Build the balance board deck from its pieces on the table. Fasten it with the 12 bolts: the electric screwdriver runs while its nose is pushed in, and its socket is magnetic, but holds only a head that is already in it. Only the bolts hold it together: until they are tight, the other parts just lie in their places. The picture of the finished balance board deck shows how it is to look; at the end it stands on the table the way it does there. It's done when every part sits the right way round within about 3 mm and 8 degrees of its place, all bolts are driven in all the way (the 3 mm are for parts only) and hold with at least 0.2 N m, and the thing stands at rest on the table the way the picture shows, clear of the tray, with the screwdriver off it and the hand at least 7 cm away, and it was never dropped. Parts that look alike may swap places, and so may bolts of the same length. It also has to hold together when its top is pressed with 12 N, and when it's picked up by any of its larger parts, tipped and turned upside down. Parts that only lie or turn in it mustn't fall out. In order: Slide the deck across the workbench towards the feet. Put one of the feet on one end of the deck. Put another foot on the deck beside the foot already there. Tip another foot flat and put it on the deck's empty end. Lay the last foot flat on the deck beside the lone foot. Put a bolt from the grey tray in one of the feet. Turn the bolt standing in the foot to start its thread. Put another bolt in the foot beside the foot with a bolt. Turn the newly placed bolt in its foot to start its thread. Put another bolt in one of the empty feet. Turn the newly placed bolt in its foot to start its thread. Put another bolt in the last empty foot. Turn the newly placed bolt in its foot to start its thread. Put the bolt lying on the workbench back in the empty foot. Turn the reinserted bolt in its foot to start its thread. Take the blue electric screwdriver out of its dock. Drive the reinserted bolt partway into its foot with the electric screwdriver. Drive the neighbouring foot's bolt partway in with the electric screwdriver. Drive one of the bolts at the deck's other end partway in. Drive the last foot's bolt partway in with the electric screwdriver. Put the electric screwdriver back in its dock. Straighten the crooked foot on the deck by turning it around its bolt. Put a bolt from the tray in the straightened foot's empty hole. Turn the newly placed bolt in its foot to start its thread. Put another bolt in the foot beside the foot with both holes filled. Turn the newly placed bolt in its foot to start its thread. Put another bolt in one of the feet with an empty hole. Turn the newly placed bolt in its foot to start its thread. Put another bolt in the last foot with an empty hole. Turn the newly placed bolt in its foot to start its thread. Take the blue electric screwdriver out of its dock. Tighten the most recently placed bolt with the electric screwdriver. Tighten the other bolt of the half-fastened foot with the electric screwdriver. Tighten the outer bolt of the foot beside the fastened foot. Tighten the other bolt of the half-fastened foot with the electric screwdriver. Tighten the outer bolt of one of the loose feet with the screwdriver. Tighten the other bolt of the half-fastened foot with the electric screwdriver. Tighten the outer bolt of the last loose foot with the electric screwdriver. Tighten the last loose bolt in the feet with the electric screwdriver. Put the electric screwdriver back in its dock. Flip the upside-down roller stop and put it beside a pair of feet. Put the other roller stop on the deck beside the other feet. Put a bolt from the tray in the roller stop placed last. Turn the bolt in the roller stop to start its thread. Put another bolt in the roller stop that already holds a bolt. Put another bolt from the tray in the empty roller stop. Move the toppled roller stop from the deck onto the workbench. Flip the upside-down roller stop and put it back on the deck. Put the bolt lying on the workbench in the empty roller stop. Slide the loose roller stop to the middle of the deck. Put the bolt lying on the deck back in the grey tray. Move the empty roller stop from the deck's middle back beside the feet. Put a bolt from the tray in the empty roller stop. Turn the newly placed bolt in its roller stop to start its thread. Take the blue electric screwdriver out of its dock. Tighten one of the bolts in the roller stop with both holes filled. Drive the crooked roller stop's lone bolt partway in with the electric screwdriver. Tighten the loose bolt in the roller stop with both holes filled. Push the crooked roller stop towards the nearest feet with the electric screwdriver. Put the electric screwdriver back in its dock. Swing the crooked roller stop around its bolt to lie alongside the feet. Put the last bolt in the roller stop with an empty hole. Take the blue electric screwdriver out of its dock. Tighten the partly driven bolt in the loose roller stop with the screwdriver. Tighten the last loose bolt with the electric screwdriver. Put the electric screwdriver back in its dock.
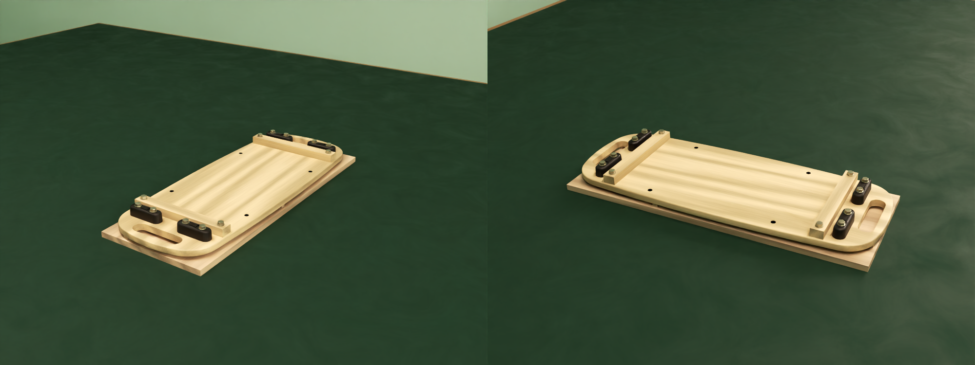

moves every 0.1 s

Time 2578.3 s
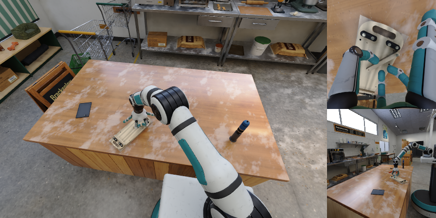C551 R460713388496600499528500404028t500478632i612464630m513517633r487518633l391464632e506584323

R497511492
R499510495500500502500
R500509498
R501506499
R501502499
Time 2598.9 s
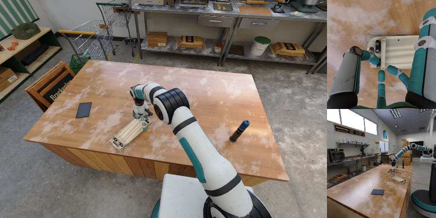C551 R462707399500600500400500509028t500478633i613463629m513517633r487518633l388464630e507589326

hold
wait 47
B500503500
B500508500
B500514500
B500520500
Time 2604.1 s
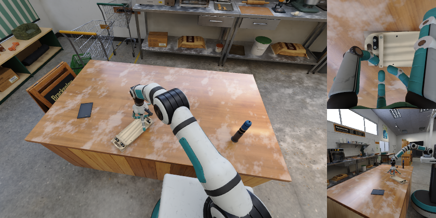C551 R462707399500600500400500509028t500478633i613463629m513517633r487518633l388464630e508589326

B500525500
B500529500
B501534500
B501539500
B500544500
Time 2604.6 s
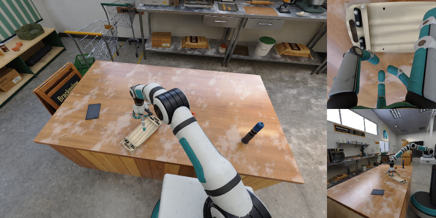C551 R462707399500600500400500509028t500478633i613463629m513517633r487518633l388464630e507589326

B500547500
B500551500
B500554501
B500557500
B501559500
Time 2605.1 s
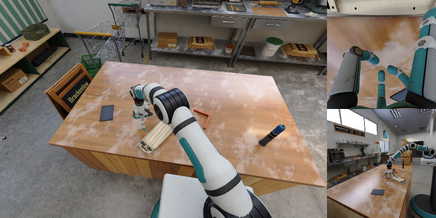C551 R462707399500600500400500509028t500478633i613463629m513517633r487518633l388464630e510589326

B501561500
B501563500
B500564500
B500564500
B501564500
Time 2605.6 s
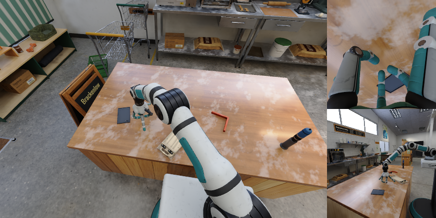C551 R462707399500600500400500509028t500478633i613463629m513517633r487518633l388464630e511589326

B501564501
B500563501
B500562500
B501560500
B501558500
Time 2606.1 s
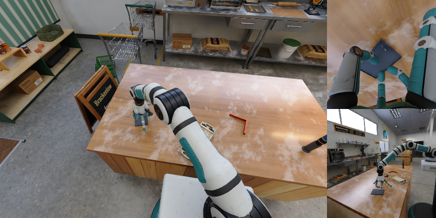C551 R462707399500600500400500509028t500478633i613463629m513517633r487518633l388464630e511589326

B500555500
B500551500
B500548500
B501544500
B501540500
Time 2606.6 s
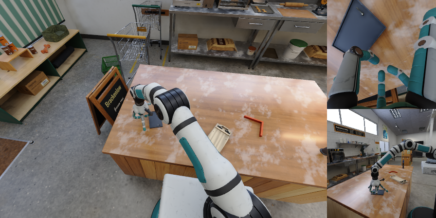C551 R463707399500600500400500509028t500478633i613463629m513517633r487518633l388464630e508589326

B500535500
B500531500
B500526500
B500520500
B500515500
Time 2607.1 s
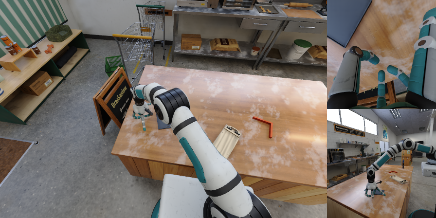C551 R463707399500600500400500509028t500478633i613463629m513517633r487518633l388464630e509588326

B500509500
B500504500
hold
hold
hold
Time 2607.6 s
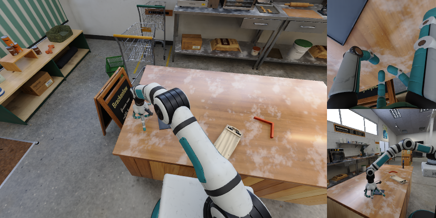C551 R462707399500600500400500509028t500478633i613463629m513517633r487518633l388464630e507589326

hold
hold
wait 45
R503499498500502500500t500501500m499499500r501499500
R516500496500516500500t500502499m499499499r501499499
R532500493500533500500t500505497i498501502m496496497r503496497l501500501
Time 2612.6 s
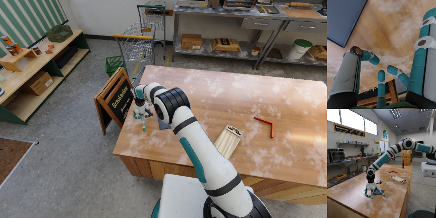C551 R465708399500600500402500519026t500479632i613463629m513517633r488517632l388464631e509587326

R540499491500541500500t500509494i495502505m494493495r505493495l504501503
R540499490500543500500t500509493i493502506m494492494r505492494l507502506
R539500490500543500500t500497503i501499499m502502502r499502502l497499497
R539500490500542500500
R540500490500541500500
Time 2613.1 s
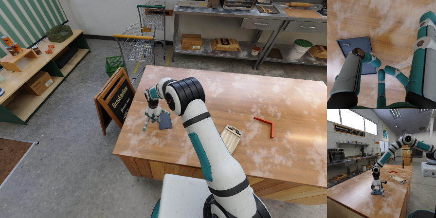C551 R486708394500600500444500583018t500483631i611464631m510514631r490514630l390464631e518576326

R540500490500540500500r498502502
R537505491500532500500i501500499
R532510491500522499500
R527514492500512499500
R522515494i502500498
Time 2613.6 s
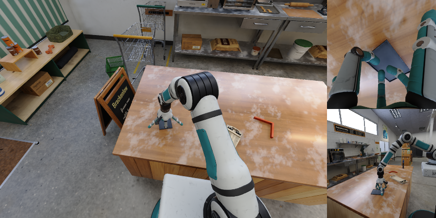C551 R504712390500600500492500600023t500480633i611464631m512516632r488516632l387463629e526572327

R516512496
R510507497500500500500
R505503498
Ri503499497
hold
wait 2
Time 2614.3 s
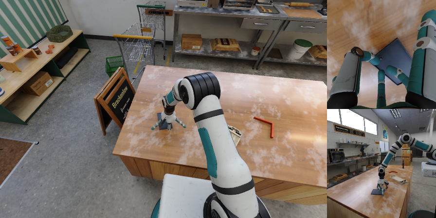C551 R509717389500600500493500600023t500480633i612464630m512516632r488516632l387463629e528574328

R501499499i502499498
R501504498
R500509498
R500510499i500500499
R500507501
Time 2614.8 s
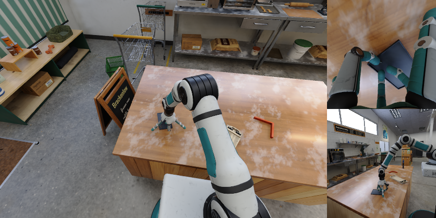C551 R508720389500600500493500600023t500480633i612463630m512516632r488516632l387463629e527576330

R501503502
R501501504i503499497
R500501505i504499496
R500501505i504499496
R500497504
